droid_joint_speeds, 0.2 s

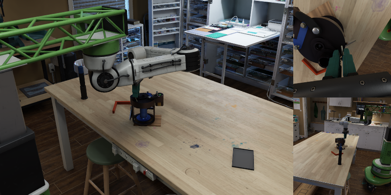R joints 32 93 -98 117 -90 79 150, 663 173 196, -2 4 -100, -91 -41 0, 11. Torso joints 415. Base. Camera -337 -894 896, 64 63 -44, 69 -72 -2

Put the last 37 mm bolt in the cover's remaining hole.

[-0.01, -0.01, -0.01, -0.01, -0.01, -0.01, 0.00, 1.00, 0.000, 0.000, 0.000, 0.00]
